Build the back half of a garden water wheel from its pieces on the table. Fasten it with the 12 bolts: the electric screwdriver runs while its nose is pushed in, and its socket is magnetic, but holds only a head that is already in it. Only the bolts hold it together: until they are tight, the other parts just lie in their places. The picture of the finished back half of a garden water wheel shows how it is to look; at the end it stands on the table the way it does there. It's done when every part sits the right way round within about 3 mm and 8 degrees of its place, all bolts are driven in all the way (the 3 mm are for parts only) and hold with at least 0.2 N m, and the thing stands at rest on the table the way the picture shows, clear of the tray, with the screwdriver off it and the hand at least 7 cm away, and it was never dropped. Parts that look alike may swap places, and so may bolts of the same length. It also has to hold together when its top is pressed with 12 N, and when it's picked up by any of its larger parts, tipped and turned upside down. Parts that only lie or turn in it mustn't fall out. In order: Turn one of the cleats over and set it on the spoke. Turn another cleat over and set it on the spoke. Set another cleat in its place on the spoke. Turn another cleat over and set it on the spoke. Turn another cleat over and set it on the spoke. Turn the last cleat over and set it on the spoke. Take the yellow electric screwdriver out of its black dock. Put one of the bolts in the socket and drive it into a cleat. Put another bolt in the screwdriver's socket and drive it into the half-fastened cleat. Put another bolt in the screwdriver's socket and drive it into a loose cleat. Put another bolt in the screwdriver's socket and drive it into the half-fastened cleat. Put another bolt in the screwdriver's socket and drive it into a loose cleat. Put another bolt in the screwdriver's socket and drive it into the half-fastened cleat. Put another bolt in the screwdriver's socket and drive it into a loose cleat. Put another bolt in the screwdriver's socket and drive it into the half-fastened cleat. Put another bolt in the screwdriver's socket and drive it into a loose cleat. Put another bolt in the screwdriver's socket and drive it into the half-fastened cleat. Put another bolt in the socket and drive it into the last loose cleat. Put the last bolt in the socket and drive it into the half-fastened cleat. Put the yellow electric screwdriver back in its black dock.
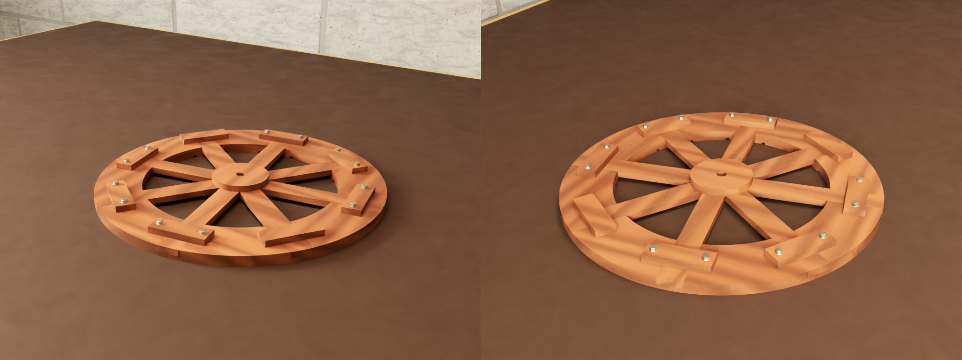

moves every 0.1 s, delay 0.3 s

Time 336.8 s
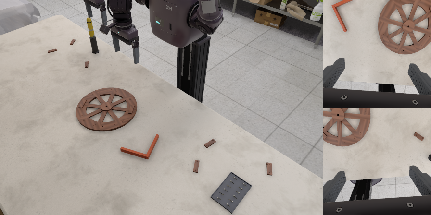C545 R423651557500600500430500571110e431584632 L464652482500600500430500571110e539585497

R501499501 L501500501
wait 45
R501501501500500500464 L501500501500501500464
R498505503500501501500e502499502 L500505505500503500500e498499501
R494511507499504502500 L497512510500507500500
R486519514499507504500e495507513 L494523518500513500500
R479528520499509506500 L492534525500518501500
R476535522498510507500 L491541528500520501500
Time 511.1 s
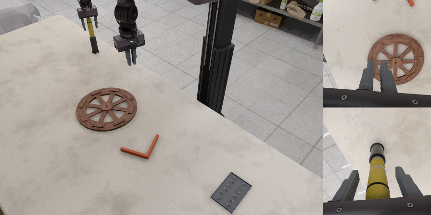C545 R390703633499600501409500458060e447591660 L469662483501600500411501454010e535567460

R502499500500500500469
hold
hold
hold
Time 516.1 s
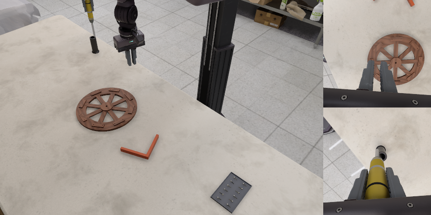C545 R399671624501600494401500488029e454579672 L469661483501600500411501454010e535568460

R538502457491537492500
R537505456491537490500
R537507456492536489500
R537508457492535489500e496509495
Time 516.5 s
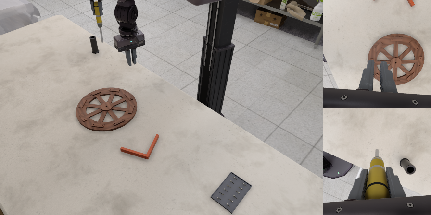C545 R415670606503598481409510541029e457582676 L469661483501600500411501454010e535568460

R537510459492535488500 Le497500501
R536513461492533487500e495511493
R534514464493530487500
R527511468494526489500
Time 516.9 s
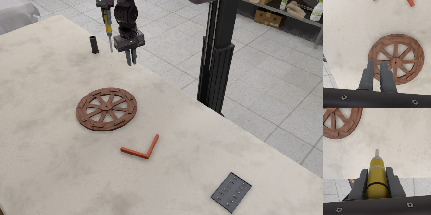C545 R430674588505595468447530579029e456587676 L469661483501600500411501454010e535567460

R520510478496518492500
R512506487497510495500
R506502495498504498500
hold
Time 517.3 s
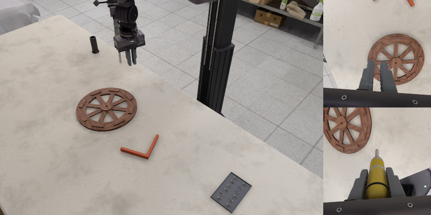C545 R442680574506591459485542590029e455592672 L469662482501600500411501454010e535567460

hold
hold
R501499500
hold
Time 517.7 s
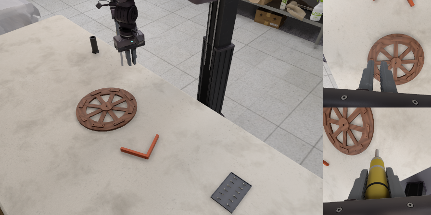C545 R443681573506590457489543589029e455593672 L469662483501600500411501454010e535567460

B501503502
B504511509
B509522518
B513533528
B516543536
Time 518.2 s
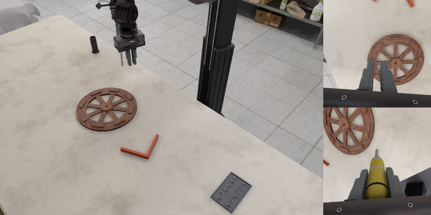C545 R443681572506590457489544589029e454593672 L469661482501600500411501454010e535567460

B518551542
R503498498500500500500 B520556545
B520558547
B520558548
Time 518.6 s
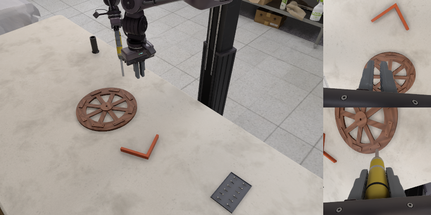C545 R447681539511590458479543588029e447593638 L483662452501600500417501444010e552567437

B520555546
B518550541
B515543536
B512534528
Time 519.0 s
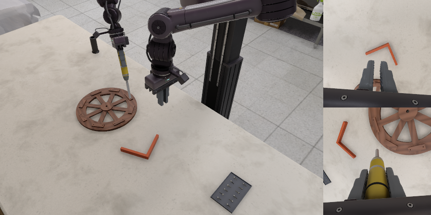C545 R457681502516590460468543584029e444593607 L504662421501600500425501434010e570567418

B509523519
B505512510
hold
hold
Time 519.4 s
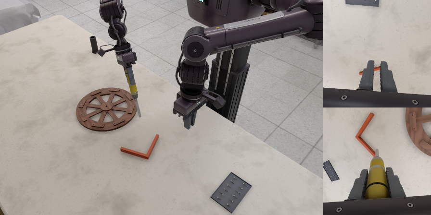C545 R469681472520590462459543581029e445593570 L524662395500600501432501426010e593567398

hold
hold
hold
hold
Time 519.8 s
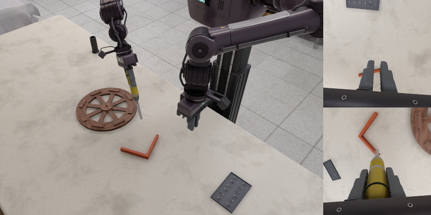C545 R468681473521590461459544580029e445593569 L524661397501600500432501426010e594567397

hold
hold
hold
hold
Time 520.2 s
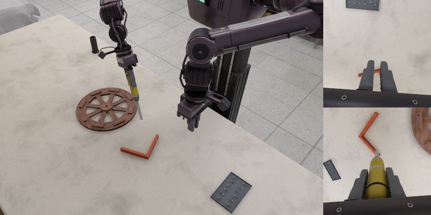C545 R469681471521590462459543580029e445593568 L525662395501600501433501426010e594567397

hold
hold
hold
hold
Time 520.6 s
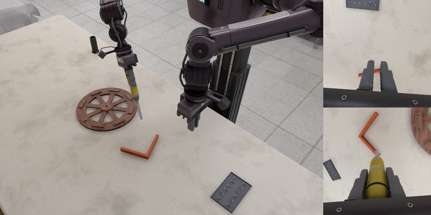C545 R469681472521590462459544580029e445593569 L524662396501600500433501426010e594567397

hold
hold
hold
hold
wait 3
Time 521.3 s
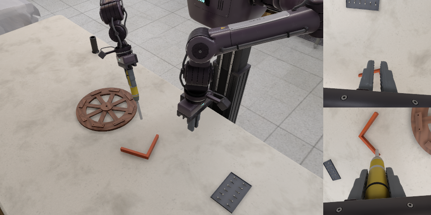C545 R469681472521590462459544580029e445593569 L524662396501600500433501426010e594567397

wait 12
L504501501500496500500
L507504500500490500500
L511507498500480500500
L516510495500470500500
L520514493499462500500
L521515493499457500500
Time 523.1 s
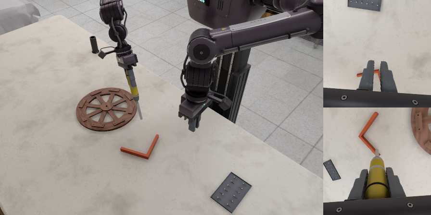C545 R469681472521590462459544580029e445593569 L526663395501600500441501419010e596569397

L522517494500456500500
L522519494500455500500e514511500
L522520494499455500500
L521520495499456500500
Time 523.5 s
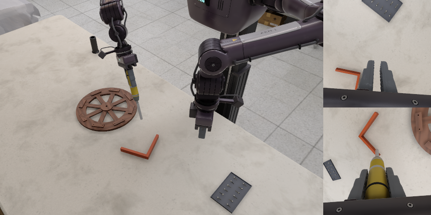C545 R469681471521590462459544580029e445593569 L534669392501600500497500400010e604575396

L521522496500456500500
L521524495500455500500
L522526495499455500500
L523528495499455500500e510511502
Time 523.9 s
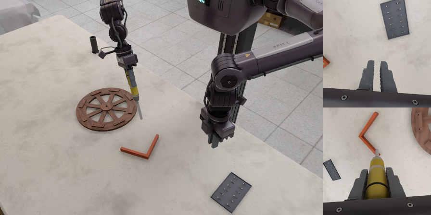C545 R469681472521590462459544580029e445593569 L543679390501600500560500420010e611581397

L522529495499455500500
L519529496500456500500
L519531496500455500500
L520533495499455500500
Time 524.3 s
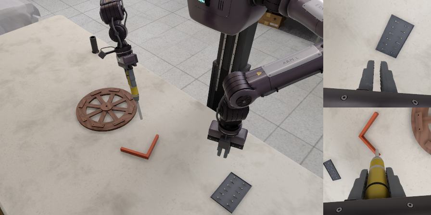C545 R469681471520590462459544580029e445593568 L553691387501600500597499477010e617586398

L521531495499459500500
L520528496499463501500
L515521498500472501500e500507501
L509513500500482500500
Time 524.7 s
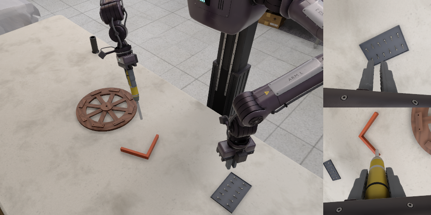C545 R469681471520590462459543580029e445593568 L561705385501600500590499543010e620593399

L503505501499491500500
L501501501
L501499501500500500500
hold
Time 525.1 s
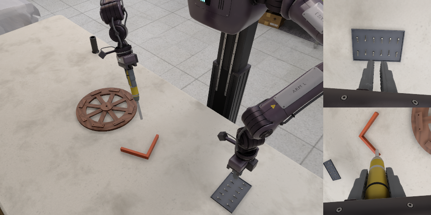C545 R469681471520590462459543580029e445593568 L566714383500600500568500573010e620595400

hold
hold
hold
hold
hold
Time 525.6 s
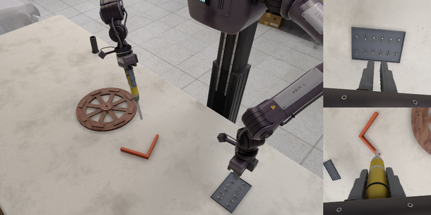C545 R469681471520590462459543580029e445593568 L566714383500600500568500574010e621595400

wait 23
L501503503
L503508506500502500500
L504517510500504500500
L504528513500506501500
L506536516500506500500
L507538515500506500500
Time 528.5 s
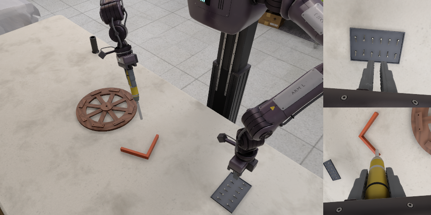C545 R469681471520590462459543580029e445593568 L567717385500600500569500572010e620596400

L506533512500505501500
L504526507500503501500e486513500
L502517503
L500508501
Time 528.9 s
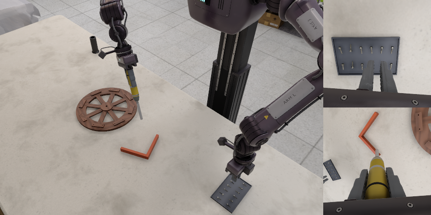C545 R469681471520590462459543580029e445593568 L569730390500600500575499567010e616602400

L500503502
hold
hold
hold
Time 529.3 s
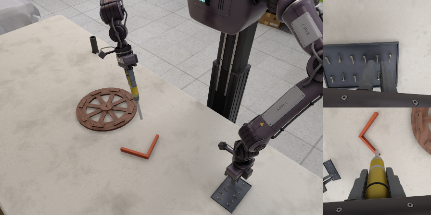C545 R469681471521590462459543580029e445593568 L570739392500600501576500564010e612607400

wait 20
L500502500
L500504500499499500500
L500505501
L500505502
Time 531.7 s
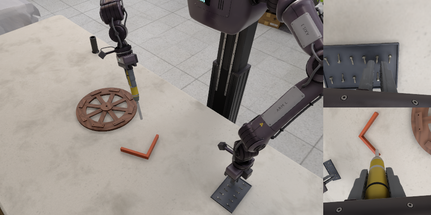C545 R469681471520590462459543580029e445593568 L570739392500600500576500565010e611607400

L499504501
L500503501
L501502500
L501502500
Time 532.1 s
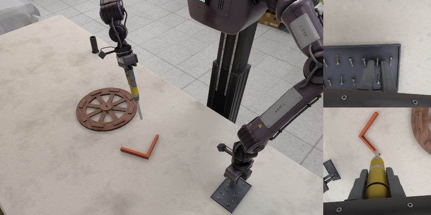C545 R469681471520590462459543580029e445593568 L570742392500600500576500565010e610609400

hold
hold
L500501501500500500490
hold
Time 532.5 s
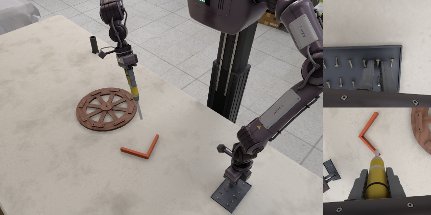C545 R469681472520590462459544580029e445593568 L570743392500600500576500565010e610609401

hold
hold
hold
hold
hold
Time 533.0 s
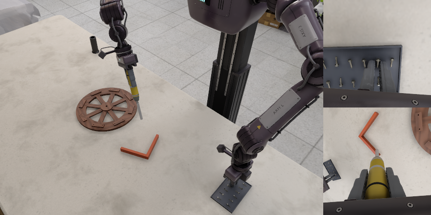C545 R469681472521590462459544580029e445593568 L570743392500600500576500565001e610610401

hold
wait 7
R499498502500499500500 L501498501
R498498504499498501500 L500494501
R497498504499498501500 L495487504501500501500
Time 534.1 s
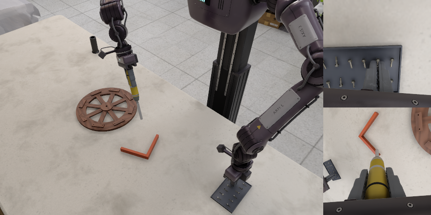C545 R469681472521590462459544580029e445593568 L570743392500600500576500565001e609609401

R497498505499497501500 L489481510503500502500
R496497505499497501500 L478481518505501504500
R496497505499497502500 L466483525506501506500
R494498507499495502500 L459484531508501507500e488499497
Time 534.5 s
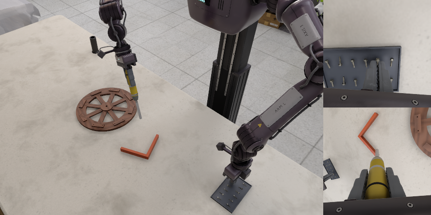C545 R467681473521590462456544578029e445592570 L567738394498600502576500565001e612607400

R492498509499494502500 L456485533509501508500
R490498510498493503500 L456487534509501508500
R491498510498493503500 L457488533509502508500
R492499510498493503500 L456489534509502509500
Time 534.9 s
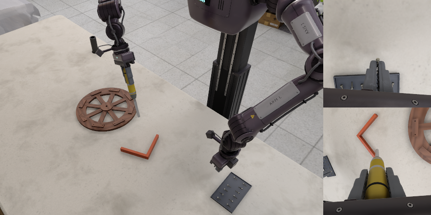C545 R464680475521590462449543575029e446592572 L550731406488598513577501564001e608606399

R493500510499494503500 L455490535510501509500e479508501
R493500508499495502500 L454492535510501509500
R494500506499495502500 L453493534509501509500
R494501506499495502500 L455494533509501509500
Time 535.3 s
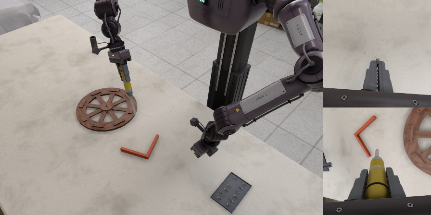C545 R460680479521590462440542568029e447591576 L530727421476593527578501562001e601609399

R495501506499496502500 L455494532509501509500
R497501505499497502500 L454495532509501509500e471514510
R499501503499497501500 L453496531508501509500
R500501501 L453497530508501509500
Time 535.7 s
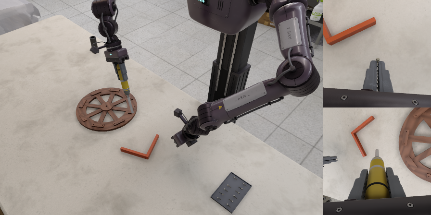C545 R457681482521590462434541563029e448591578 L509724435465585540579503561001e591616402

R501502499 L455499530509501510500
R502502499500500501500 L457500531509501510500
R502502499500499501500 L459501531508500509500
R502501499 L460502530508500509500
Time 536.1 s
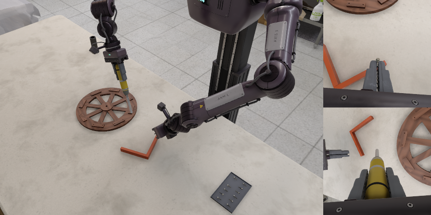C545 R456682482521590462432541560029e448591578 L488723449455573552580506560001e578623409

R502500499 L463504527507500508500
R502500500 L473503519505500506500
R502500500 L485502510503500503500
R502500499 L495501503501500502500
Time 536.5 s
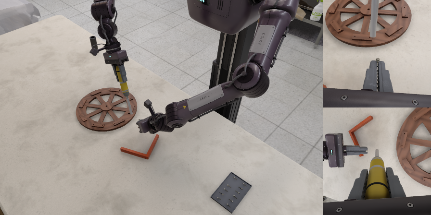C545 R457684482521590462431541560029e448591577 L470725462447560560579509561001e566632421

L500499501
hold
hold
hold
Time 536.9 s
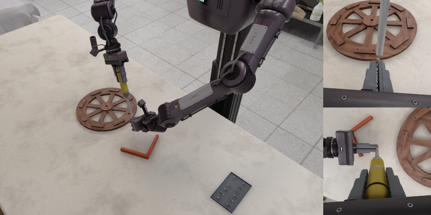C545 R457684482521590462431541560029e447591576 L465726465445556562579510561001e562634426

hold
hold
hold
hold
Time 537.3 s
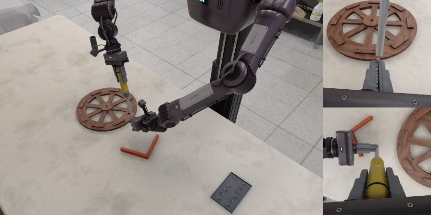C545 R457684482521590462431541560029e447591577 L465726465445556562579510561001e562634425

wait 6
R501500500
R501503499
R502503499
R502502499
R502500499498492504500
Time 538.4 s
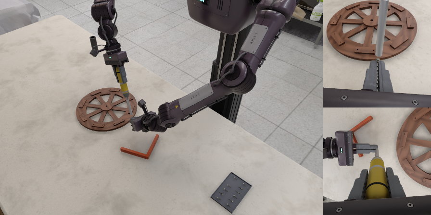C545 R457685481521590462431541560029e447592576 L465726465445556562579510561001e562634425

R502500499495481508500
R502499499493470513500
R502498499491462517500e497495494
R502498499490458518500 Le495498501
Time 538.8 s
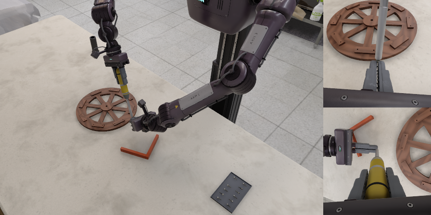C545 R457686481521590462421538548029e447592575 L465726465445556562579510561001e562634425

R502498499490457518500
R502499499492463516500
R502501501494473512500
R502500501499498501500
